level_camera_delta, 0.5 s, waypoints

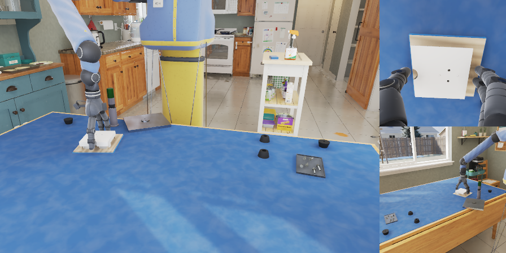R -401 484 1075, 0 100 -1, 2 1 100, 150, tips 0 -87 177, 15 85 178, -15 85 178. Base. Camera 522, 0 38 93, 100 0 0

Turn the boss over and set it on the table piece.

R500490500500500500501t500501500i500501500m500501500 B500500500
